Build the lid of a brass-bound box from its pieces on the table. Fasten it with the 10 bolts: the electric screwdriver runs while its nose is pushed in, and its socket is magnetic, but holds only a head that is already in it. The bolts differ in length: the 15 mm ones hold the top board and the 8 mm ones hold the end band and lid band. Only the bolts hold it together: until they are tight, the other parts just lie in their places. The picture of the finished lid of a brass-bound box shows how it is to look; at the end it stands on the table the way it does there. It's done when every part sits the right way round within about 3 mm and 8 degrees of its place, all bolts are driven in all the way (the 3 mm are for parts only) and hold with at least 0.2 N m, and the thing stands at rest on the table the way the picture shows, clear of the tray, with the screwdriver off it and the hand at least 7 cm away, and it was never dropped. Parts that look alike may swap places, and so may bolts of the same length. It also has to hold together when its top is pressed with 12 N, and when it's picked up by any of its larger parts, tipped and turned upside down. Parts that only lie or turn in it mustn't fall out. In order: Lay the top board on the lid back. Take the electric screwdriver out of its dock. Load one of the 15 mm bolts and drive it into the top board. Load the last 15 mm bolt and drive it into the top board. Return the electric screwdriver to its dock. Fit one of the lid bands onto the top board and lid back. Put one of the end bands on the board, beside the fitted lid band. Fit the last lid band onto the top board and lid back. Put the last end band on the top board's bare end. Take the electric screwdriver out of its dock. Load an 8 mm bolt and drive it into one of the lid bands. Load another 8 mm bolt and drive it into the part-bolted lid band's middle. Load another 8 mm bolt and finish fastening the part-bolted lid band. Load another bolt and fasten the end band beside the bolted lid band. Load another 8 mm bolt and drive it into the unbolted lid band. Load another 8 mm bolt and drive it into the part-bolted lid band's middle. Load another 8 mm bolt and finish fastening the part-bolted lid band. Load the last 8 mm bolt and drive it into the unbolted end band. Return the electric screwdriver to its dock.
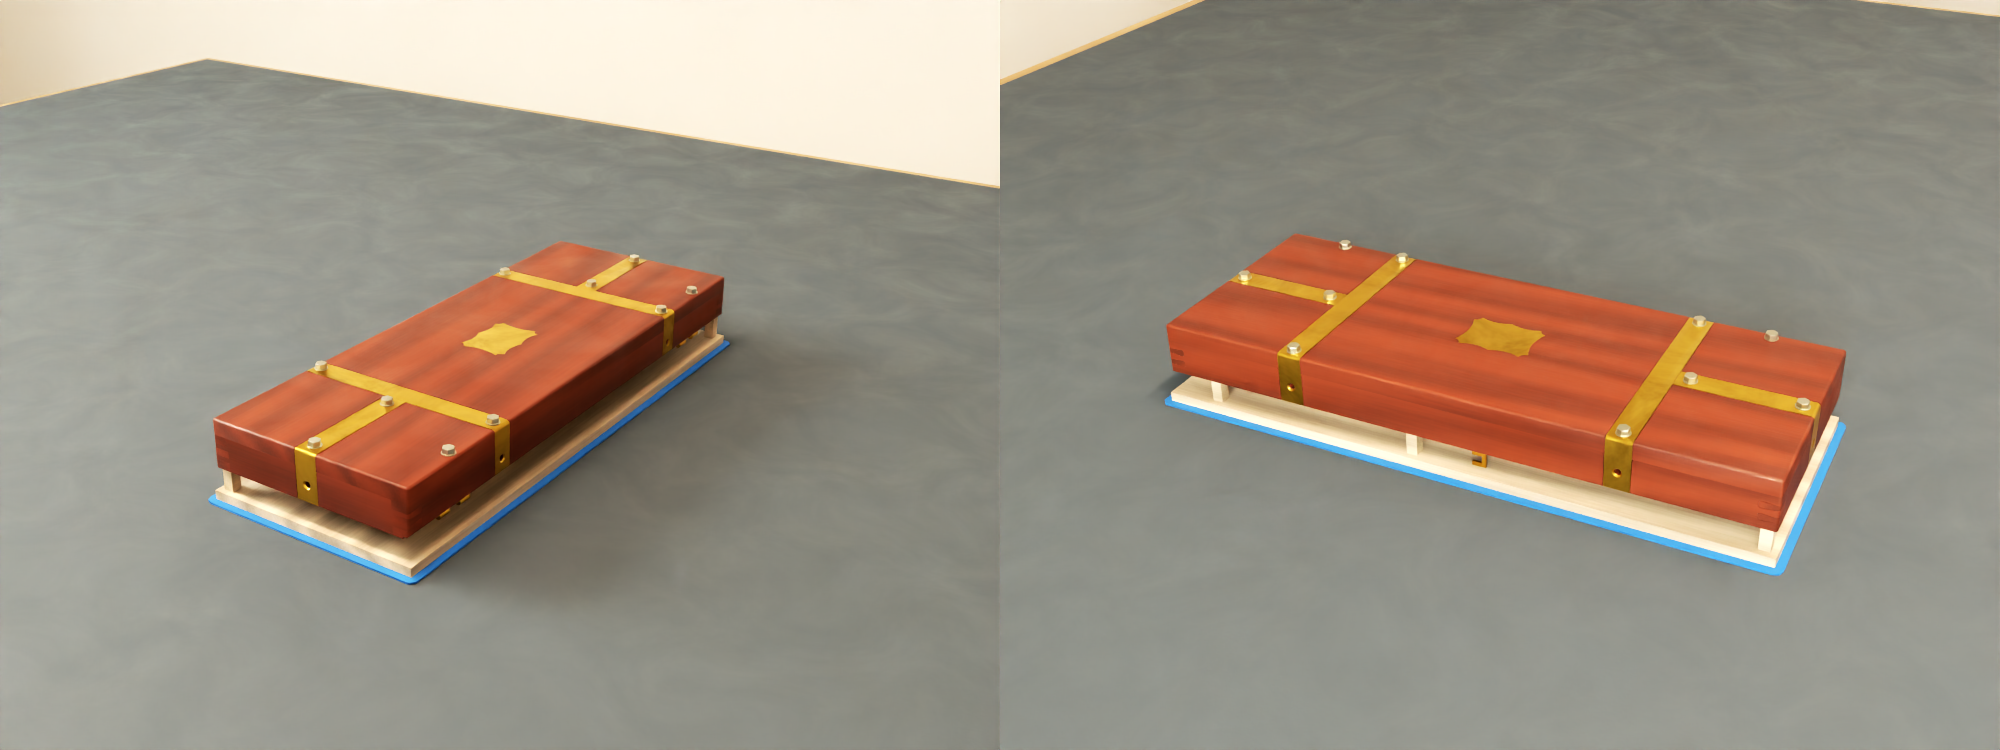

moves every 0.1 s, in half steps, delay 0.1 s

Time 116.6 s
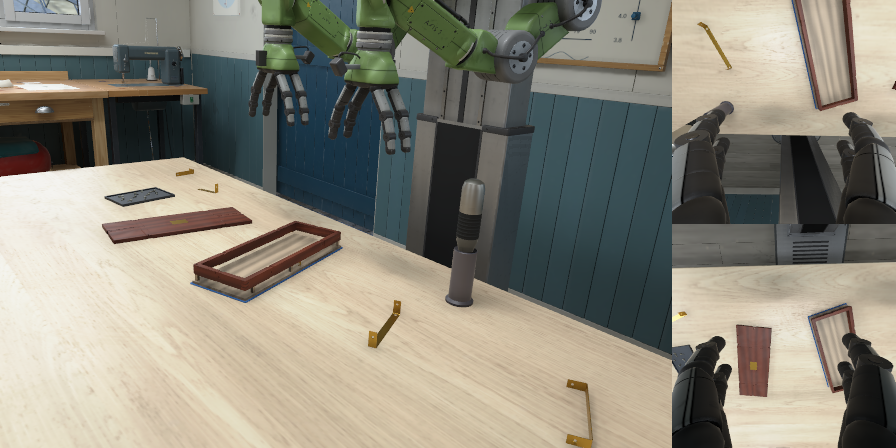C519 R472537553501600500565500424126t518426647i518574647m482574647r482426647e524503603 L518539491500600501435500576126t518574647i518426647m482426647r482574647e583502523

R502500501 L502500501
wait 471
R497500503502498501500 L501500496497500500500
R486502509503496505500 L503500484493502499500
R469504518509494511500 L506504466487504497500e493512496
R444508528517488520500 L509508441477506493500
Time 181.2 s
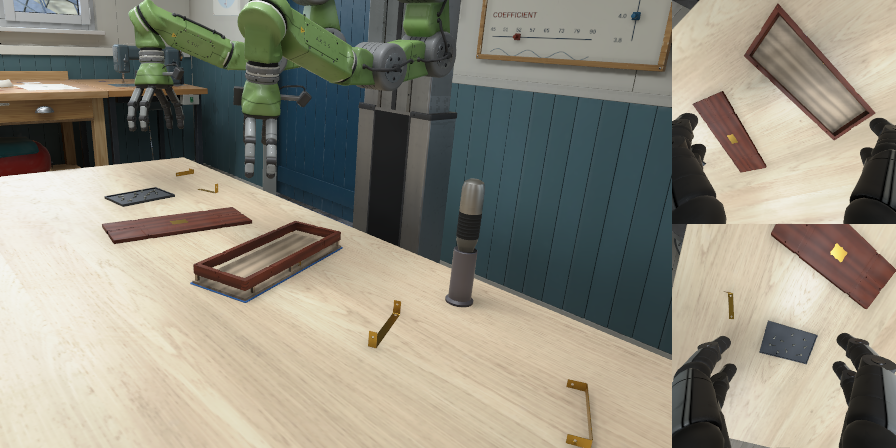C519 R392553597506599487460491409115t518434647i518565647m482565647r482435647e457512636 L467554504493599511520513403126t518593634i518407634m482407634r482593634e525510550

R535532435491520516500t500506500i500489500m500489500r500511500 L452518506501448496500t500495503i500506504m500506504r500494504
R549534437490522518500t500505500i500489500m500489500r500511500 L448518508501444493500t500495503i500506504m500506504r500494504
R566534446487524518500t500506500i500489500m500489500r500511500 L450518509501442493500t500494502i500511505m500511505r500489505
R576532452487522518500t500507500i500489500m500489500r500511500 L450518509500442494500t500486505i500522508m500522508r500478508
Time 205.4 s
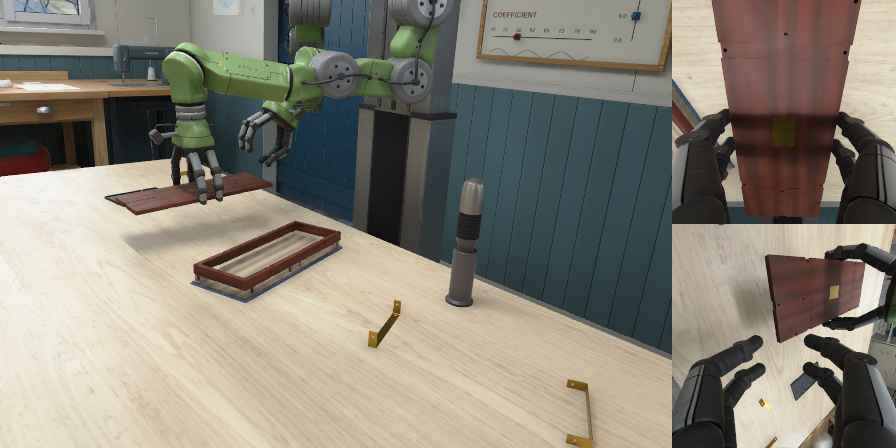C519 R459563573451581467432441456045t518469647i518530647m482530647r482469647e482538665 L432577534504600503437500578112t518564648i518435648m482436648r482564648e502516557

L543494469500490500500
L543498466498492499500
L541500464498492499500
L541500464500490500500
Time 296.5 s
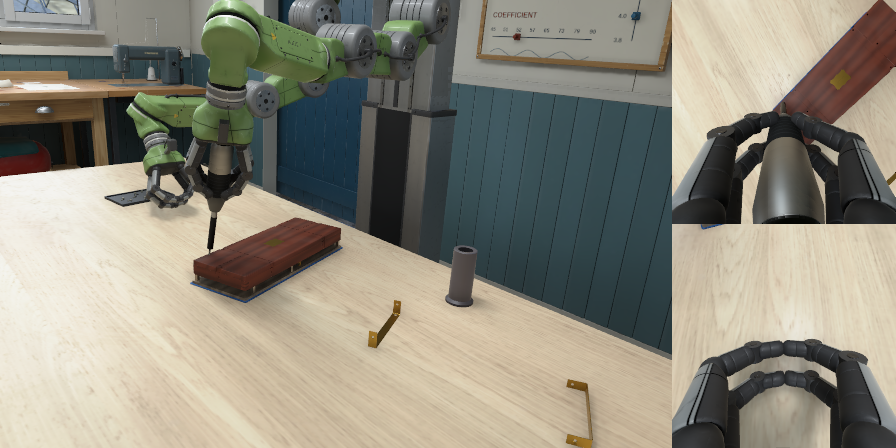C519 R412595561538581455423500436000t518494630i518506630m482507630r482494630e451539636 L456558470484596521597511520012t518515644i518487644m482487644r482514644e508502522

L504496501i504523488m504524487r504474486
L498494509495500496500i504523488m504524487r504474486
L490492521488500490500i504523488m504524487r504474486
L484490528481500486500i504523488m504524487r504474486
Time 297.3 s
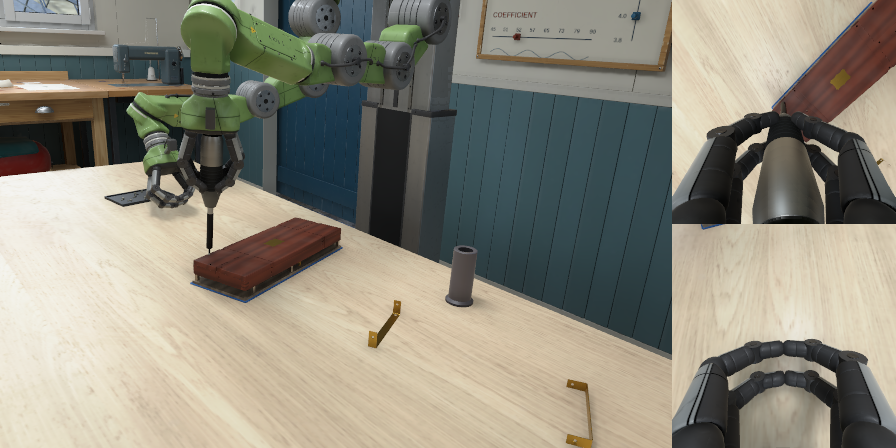C519 R412595561538581454423500436000t518494630i518506630m482507630r482494630e451540636 L452558475497600506598502519011t518515644i518487644m482487644r482514644e503508530

Li504523488m504524487r504474486
L502498504i504523488m504524487r504474486
Li504523488m504524487r504474486
Li504523488m504524487r504474486
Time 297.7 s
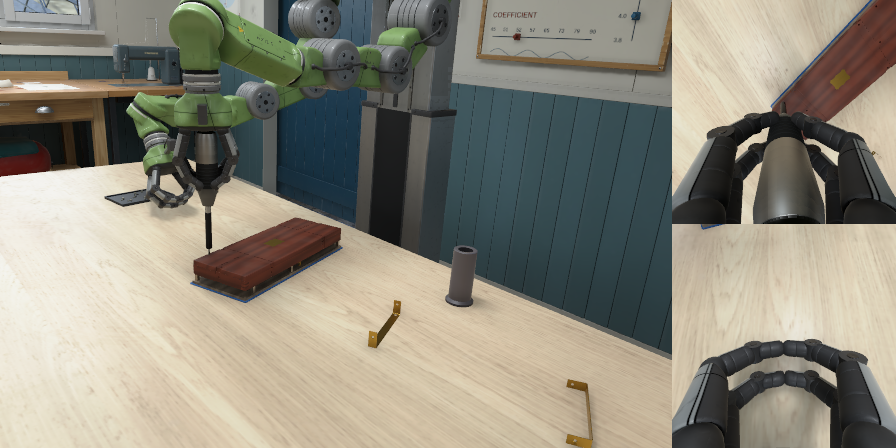C519 R412595561538581454423500436000t518494630i518506630m482507630r482494630e451540636 L451558477501600501598499519011t518515644i518487644m482487644r482514644e500509533

Li504523488m504524487r504474486
Li504523488m504524487r504474486
Li504523488m504524487r504474486
Li504523488m504524487r504474486
Li504523488m504524487r504474486
Li504523488m504524487r504474486
Li504523488m504524487r504474486
Li504523488m504524487r504474486
Li504523488m504524487r504474486
Li504523488m504524487r504474486
Li504523488m504524487r504474486
Li504523488m504524487r504474486
Li504523488m504524487r504474486
Li504523488m504524487r504474486
Li504523488m504524487r504474486
Li504523488m504524487r504474486
Li504523488m504524487r504474486
Li504523488m504524487r504474486
Li504523488m504524487r504474486
Li504523488m504524487r504474486
L502498504i504523488m504524487r504474486
L502504504i504523488m504524487r504474486
L502508504i504523488m504524487r504474486
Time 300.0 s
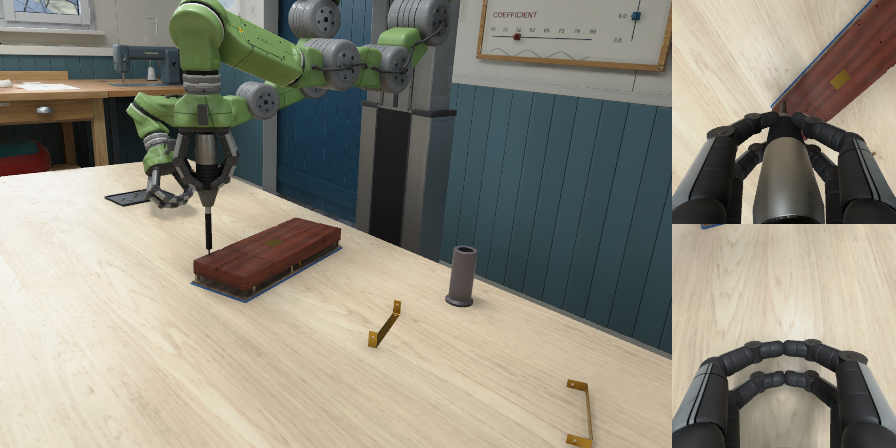C519 R412595561538581455423500436000t518494630i518506630m482507630r482494630e451540636 L451558477501600501598499519011t518515644i518487644m482487644r482514644e500509533

L503508503i504523488m504524487r504474486
L503508503i504523488m504524488r504474486
L503510503i504523488m504524488r504474486
Li504523488m504524488r504474486
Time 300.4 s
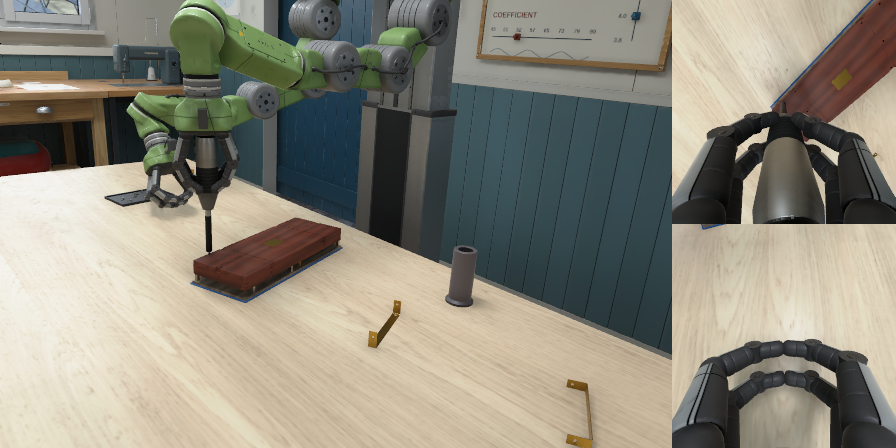C519 R412595562538580454423500436000t518494630i518506630m482507630r482494630e451540636 L451559477501600501598499519011t518515644i518487644m482487644r482514644e501510533

Li504523488m504524487r504474486
L503508503i504523488m504524487r504474486
L505508504i504523488m504524487r504474486
Li504523489m504524488r504474487
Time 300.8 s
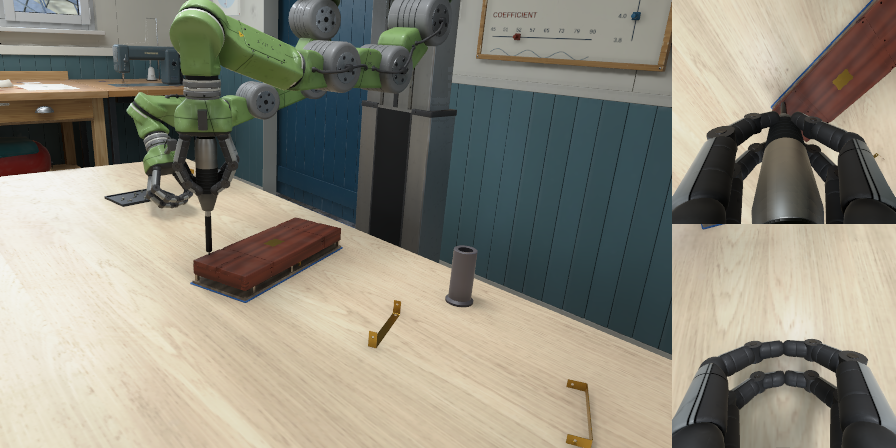C519 R412595562538580454423500436000t518494630i518506630m482507630r482494630e451540636 L451560476501600501598499519011t518515644i518487644m482487644r482514644e500510533

L503506505i504523489m504524488r504474487
L502508504i504523488m504524488r504474486
L500508503i504523488m504524488r504474486
Li504523488m504524488r504474486
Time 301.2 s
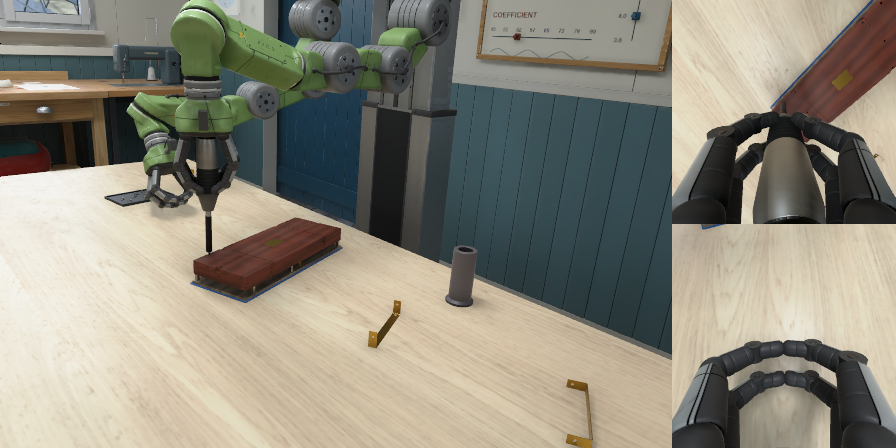C519 R412595562538580454423500436000t518494630i518506630m482507630r482494630e451540636 L451560477501600501598499519011t518515644i518487644m482487644r482514644e501511533

Li504523489m504524488r504474487
Li504523488m504524488r504474487
L504508501i504523488m504524488r504474487
L506506502i504523488m504524488r504474487
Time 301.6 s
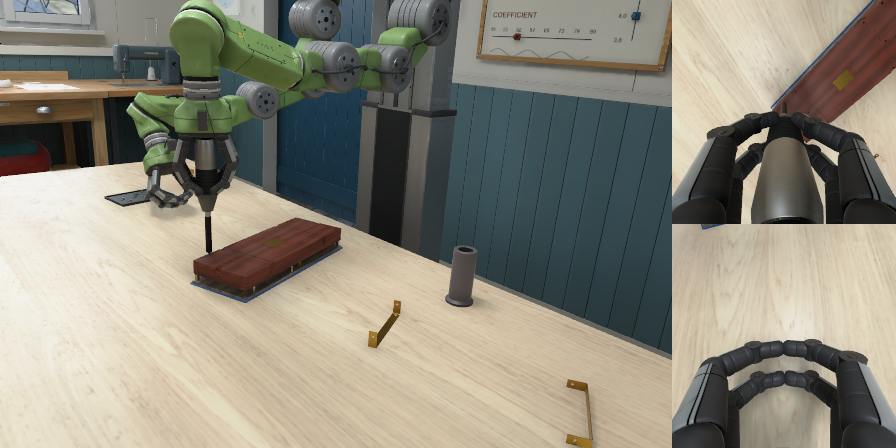C519 R412595562538580454423500436000t518494630i518506630m482507630r482494630e451540636 L450560477501600501598499519011t518515644i518487644m482487644r482514644e500511533

L505506504i504523489m504524488r504474487
Li504523489m504524488r504474487
L502508504i504523489m504524488r504474487
Li504523488m504524488r504474487
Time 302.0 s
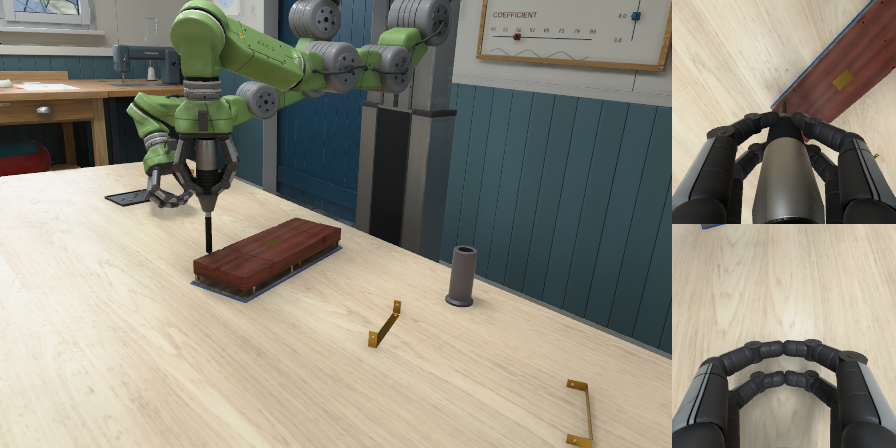C519 R412595562538580454423500436000t518494630i518506630m482507630r482494630e451540636 L451560477501600501598499519011t518515644i518487644m482487644r482514644e501511533

Li504523488m504524488r504474487
Li504523488m504524488r504474487
Li504523488m504524488r504474487
Li504523488m504524488r504474487
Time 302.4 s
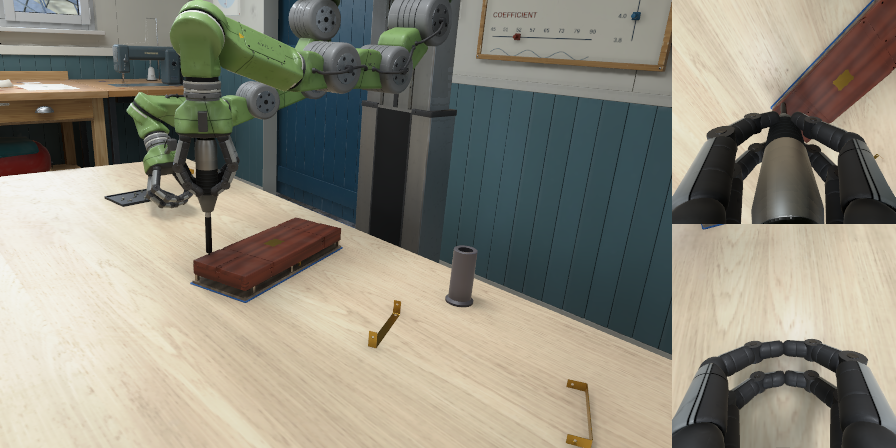C519 R412595562538580454423500436000t518494630i518506630m482507630r482494630e451540636 L450560477501600501598499519011t518515644i518487644m482487644r482514644e501511533

Li504523488m504524488r504474487
Li504523488m504524488r504474487
Li504523488m504524488r504474487
Li504523488m504524488r504474487
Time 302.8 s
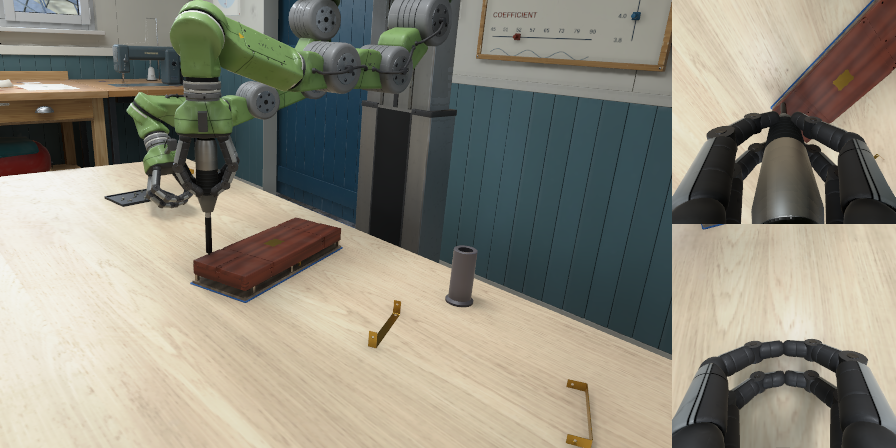C519 R412595562538580454423500436000t518494630i518506630m482507630r482494630e451540636 L451560477501600501598499519011t518515644i518487644m482487644r482514644e501511533

Li504523488m504524488r504474487
Li504523488m504524488r504474487
L503508503i504523488m504524488r504474487
Li504523488m504524488r504474487
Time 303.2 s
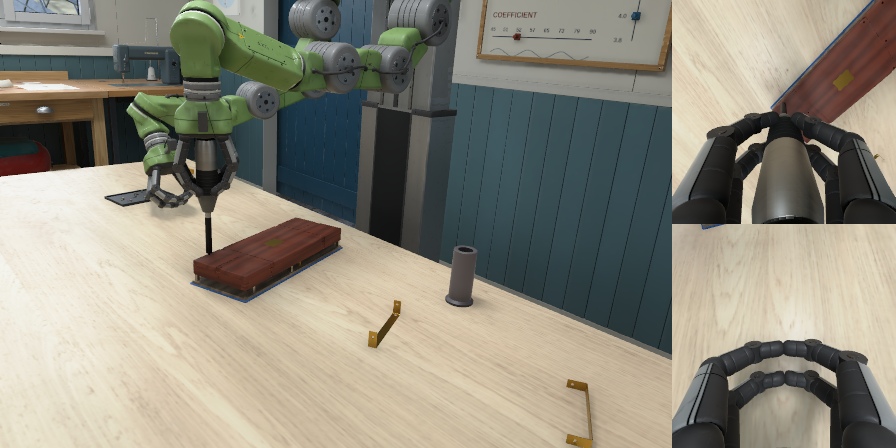C519 R412595562538580454423500436000t518494630i518506630m482507630r482494630e451540636 L451561477501600501598499519011t518515644i518487644m482487644r482514644e501511533

L503506503i504523488m504524488r504474487
Li504523488m504524488r504474487
Li504523488m504524488r504474487
Li504523488m504524488r504474487
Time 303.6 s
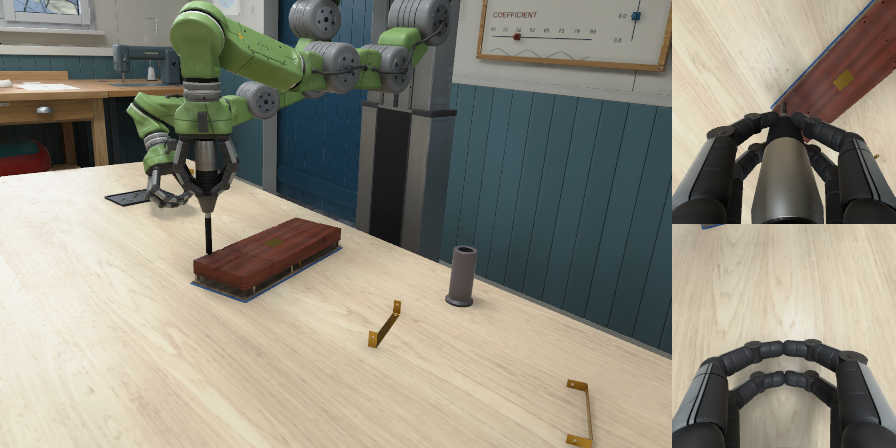C519 R412595562538580454423500436000t518494630i518506630m482507630r482494630e451540636 L450561477501600501598499519011t518515644i518487644m482487644r482514644e500511533

Li504523488m504524488r504474487
L505508504i504523488m504524488r504474487
Li504523488m504524488r504474487
Li504523488m504524488r504474487
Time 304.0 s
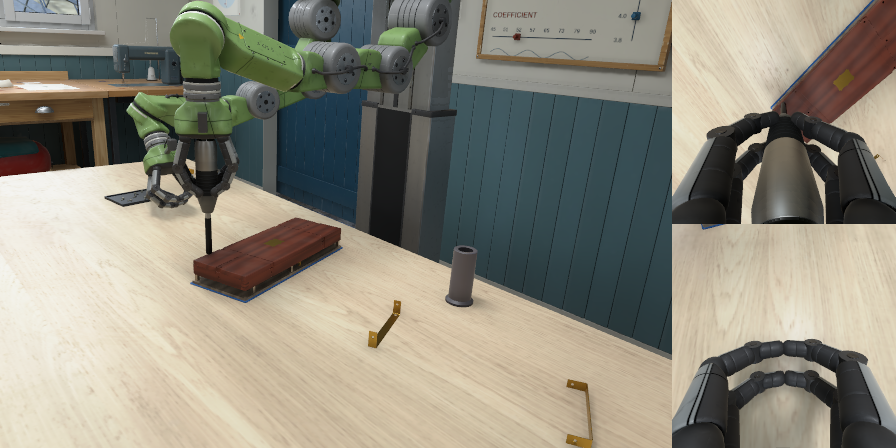C519 R412595562538580454423500436000t518494630i518506630m482507630r482494630e451540636 L451561477501600501598499519011t518515644i518487644m482487644r482514644e501511533

Li504523488m504524488r504474487
Li504523488m504524488r504474487
Li504523488m504524488r504474487
L503508503500500500500i504523488m504524488r504474487
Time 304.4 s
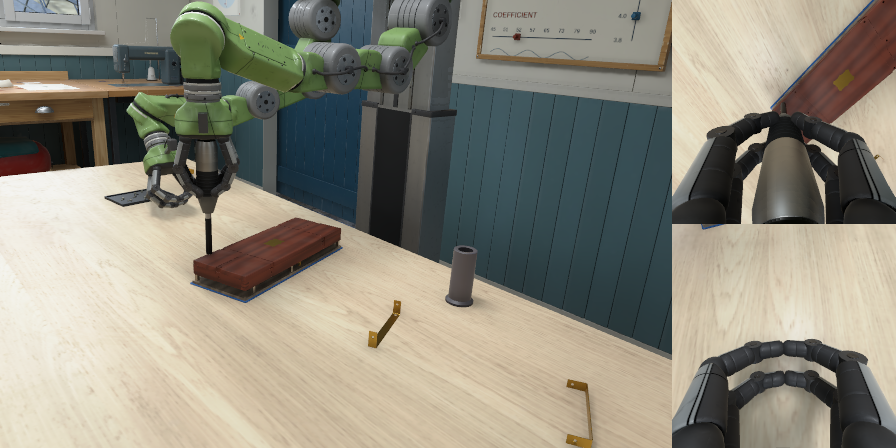C519 R412595562538580454423500436000t518494630i518506630m482507630r482494630e451540636 L451561477501600501598499519011t518515644i518487644m482487644r482514644e501511533

Li504523488m504524488r504474487
Li504523488m504524488r504475487
Li504523488m504524488r504475487
Li504523488m504524488r504475487
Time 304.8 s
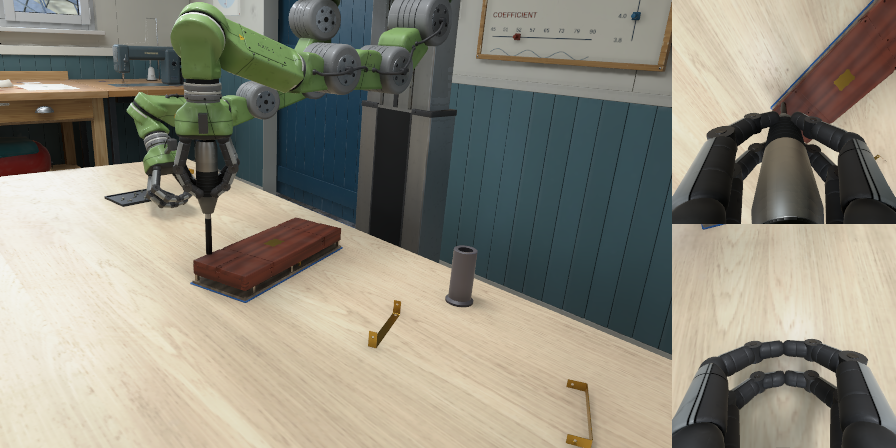C519 R412595562538580454423500436000t518494630i518506630m482507630r482494630e451540636 L451561477501600500598499519011t518515644i518487644m482487644r482514644e501511533

Li504523488m504524488r504474487
Li504523488m504524488r504474487
Li504523488m504524488r504475487
Li504523488m504524488r504475487
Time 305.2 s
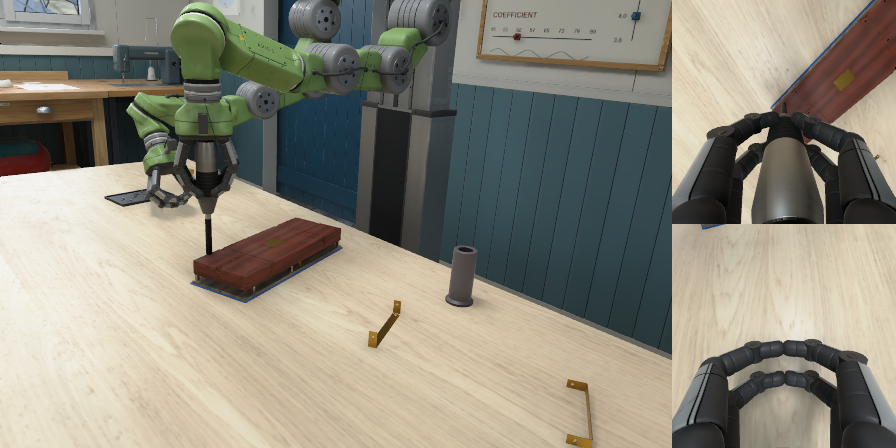C519 R412595562538580454423500436000t518494630i518506630m482507630r482494630e451540636 L451561477501600500598499519011t518515644i518487644m482487644r482514644e501511533

Li504523488m504524488r504475487
Li504523488m504524488r504475487
L503508503i504523488m504524488r504475487
Li504523488m504524488r504474487
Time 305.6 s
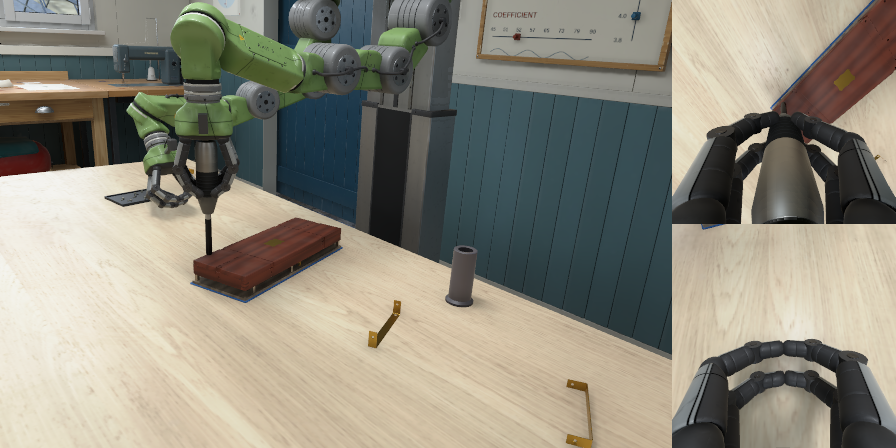C519 R412595562538580454423500436000t518494630i518506630m482507630r482494630e451540636 L451561477501600500598499519011t518515644i518487644m482487644r482514644e501511533

Lt500485493m500524487r500475488
hold
L503506503500500500500
hold
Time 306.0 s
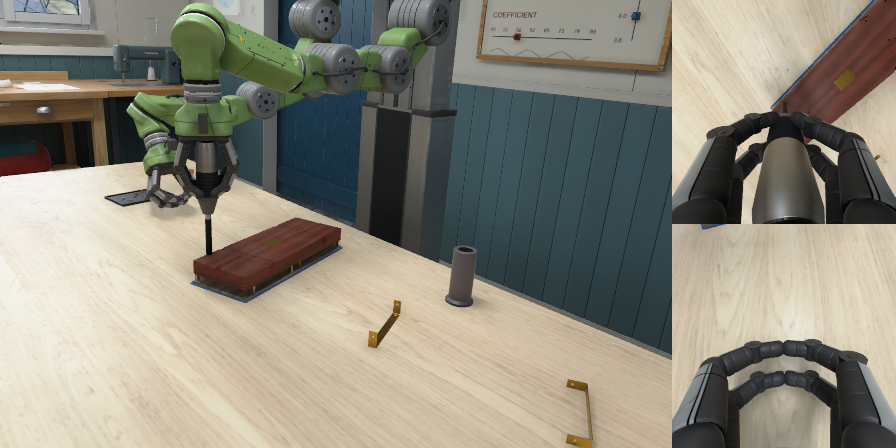C519 R412595562538580454423500436000t518494630i518506630m482507630r482494630e451540636 L451561477501600500598499519011t520514644i518487644m482488644r482515644e501512533

hold
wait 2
Le506402505
hold
L506506505
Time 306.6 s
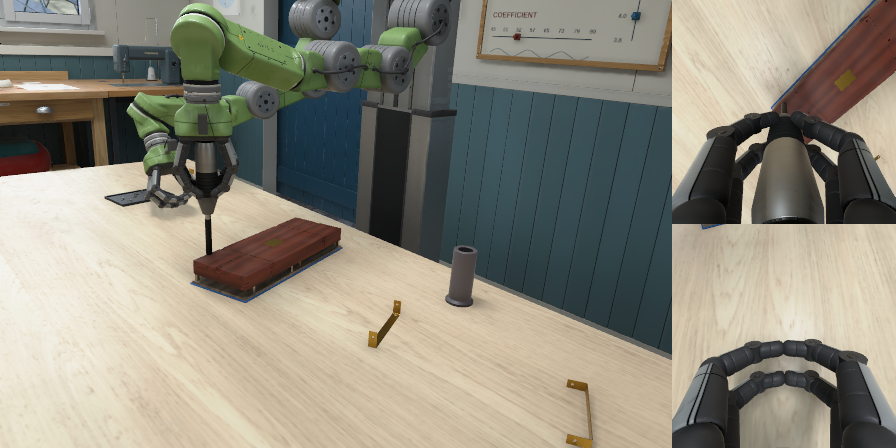C519 R412595562538581455423500436000t518494630i518506630m482507630r482494630e451539636 L450561476501600501598499520011t520514644i518487644m482488644r482515644e501506533

L505502504
L503494503e498510499
L503490503
L502486504e498506499
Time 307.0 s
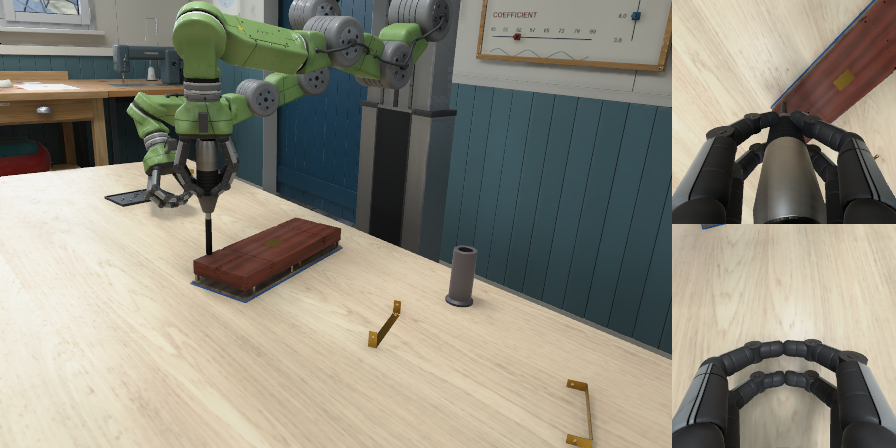C519 R412595562538580454423500436000t518494630i518506630m482507630r482494630e450539636 L451561477501600500598499520011t520514644i518487644m482489644r482515644e502499534

Re497492497 L500482503
L502482504e495500496
hold
hold
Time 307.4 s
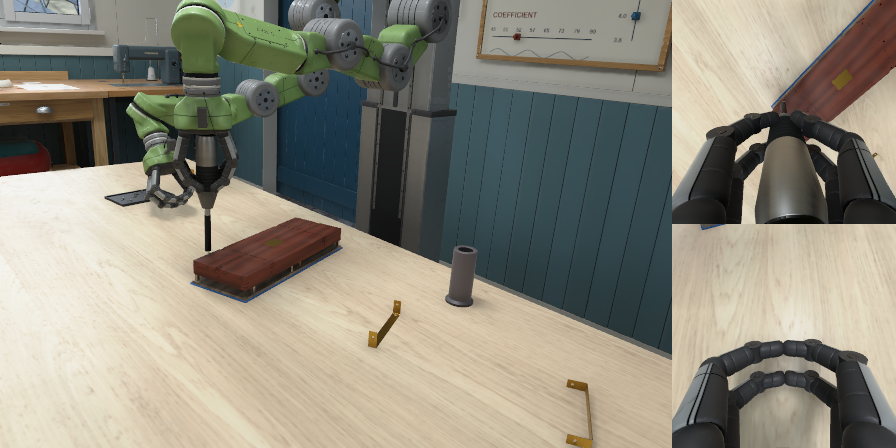C519 R412595561538581454423500436000t518494630i518506630m482507630r482494630e451539636 L450558476501600500598499520011t520514644i518487644m482489644r482515644e502500534

L502494501
hold
hold
hold
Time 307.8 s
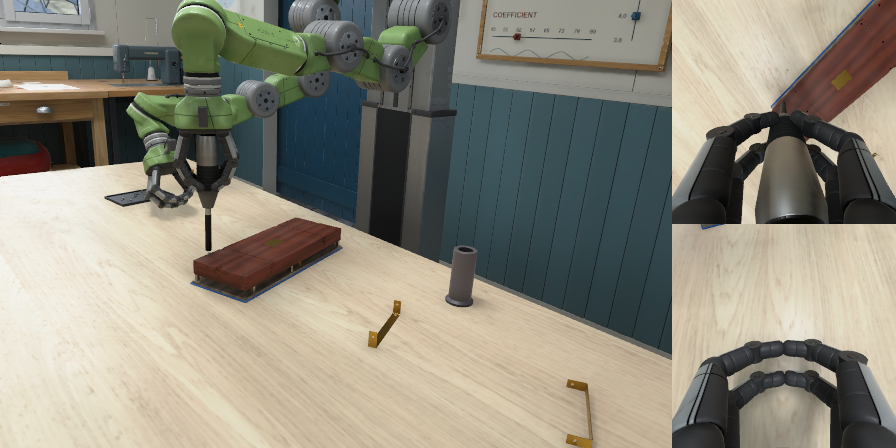C519 R412595561538581455423500436000t518494630i518506630m482507630r482494630e451539636 L451559477501600500598499520011t520514644i518487644m482489644r482515644e502501534

hold
hold
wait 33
R502494501 L502492504
R502488501 L502486504e495500496
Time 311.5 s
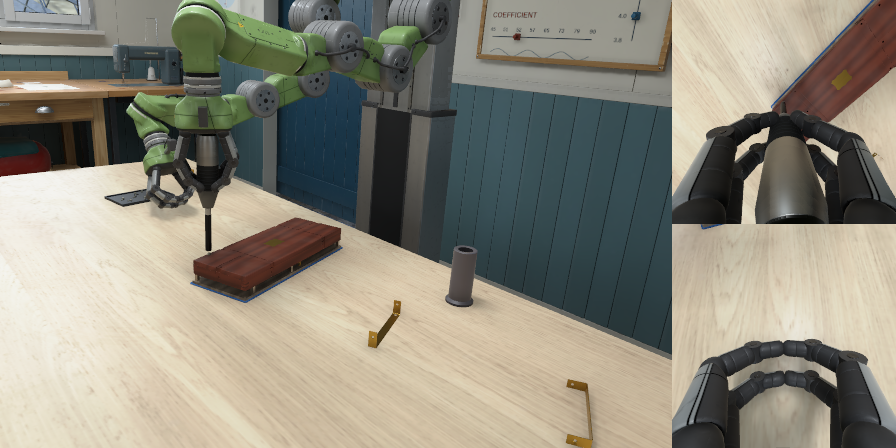C519 R412595561538581455423500436000t518494630i518506630m482507630r482494630e451539636 L451559477501600500598499520011t520514644i518487644m482489644r482515644e502501534

R502478501 L502480501
R502472501 L502478501
R502474501 L503480503e497500495
R503482503 L503486505
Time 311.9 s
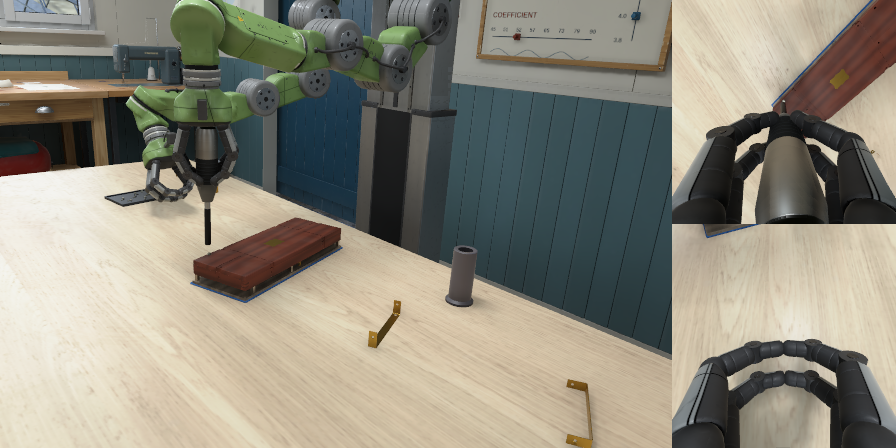C519 R412590561538581454423500436000t518494630i518506630m482507630r482494630e451538636 L450555476501600500598499519011t520514644i518487644m482489644r482515644e501500534

R502490504
hold
hold
R502498501
hold
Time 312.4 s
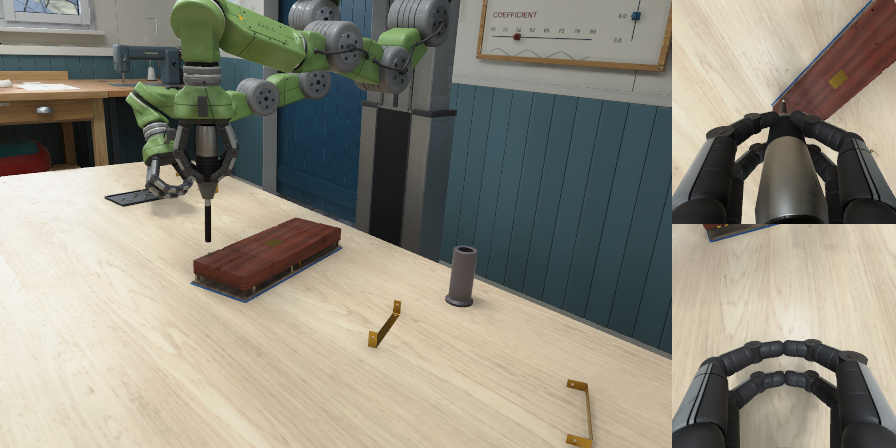C519 R412589561538581455423500436000t518494630i518506630m482507630r482494630e451538636 L451555477501600500598499520011t520514644i518487644m482489644r482515644e501501534

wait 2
B499500500
B491500500
B477500500
B462500500
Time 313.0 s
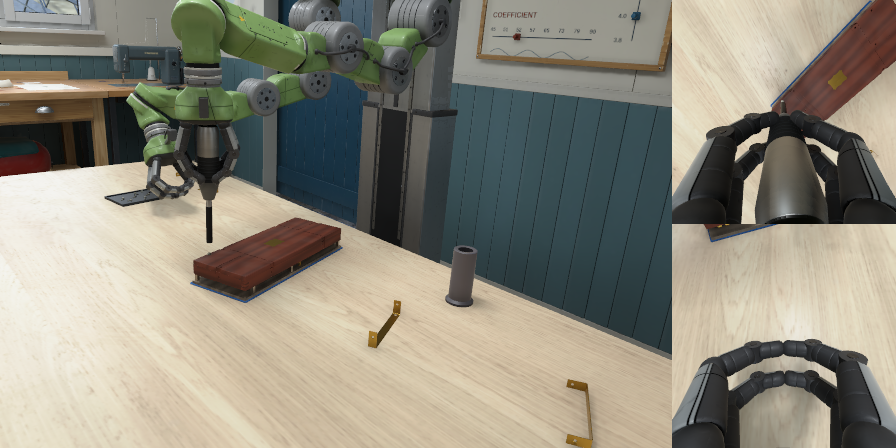C519 R413589562538581455423500436000t518494630i518506630m482507630r482494630e452538637 L452555478501600501598499520011t520514644i518487644m482489644r482515644e502501534

B453499500
B452499500
B459500500
B474500499
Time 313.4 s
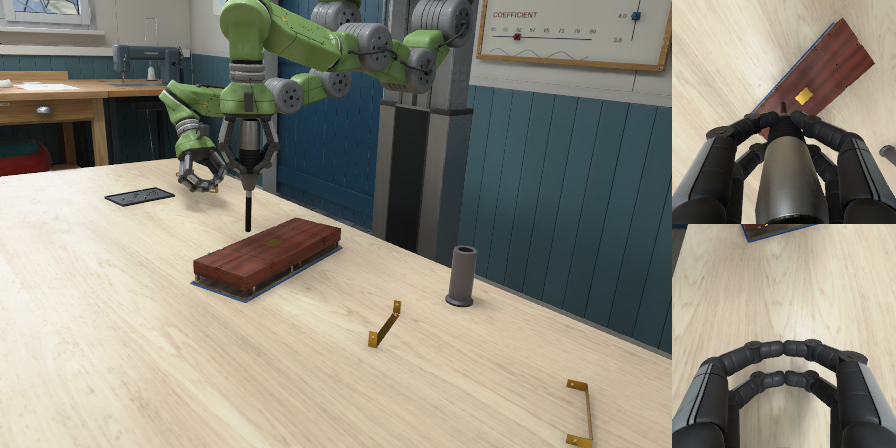C519 R430587577538581454423499436000t518494630i518506630m482507630r482494630e466538649 L469553492500600500598500520011t520514644i518487644m482489644r482515644e517501547

hold
hold
hold
hold
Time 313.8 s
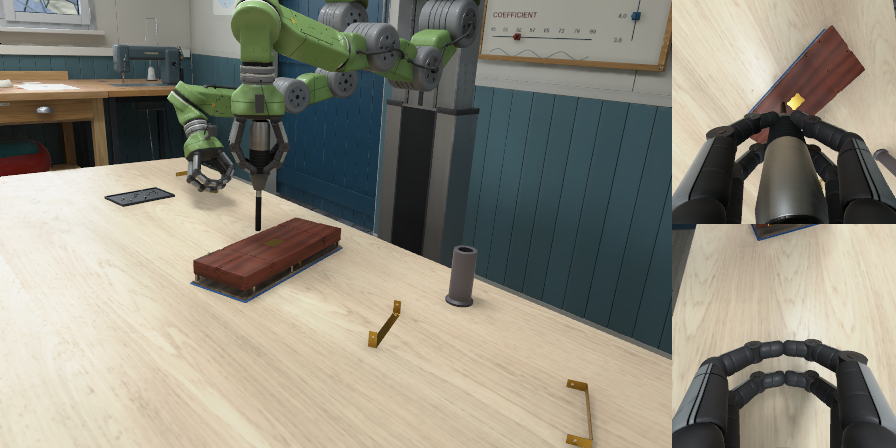C519 R431589578538581455423500436000t518494630i518506630m482507630r482494630e470538653 L470555494501600501598499519011t520514644i518487644m482489644r482515644e521501551

hold
hold
hold
hold
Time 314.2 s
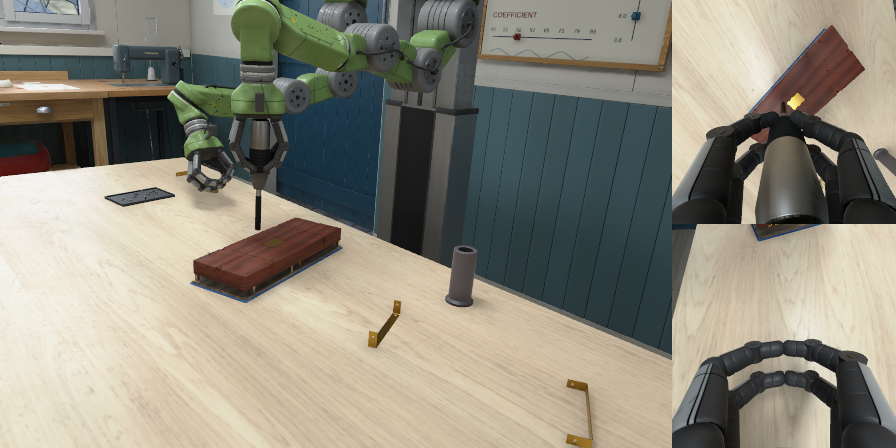C519 R432588579538581454423499436000t518494630i518506630m482507630r482494630e471538653 L471554494500600500598500519011t520514644i518487644m482489644r482515644e521501551

hold
hold
hold
hold
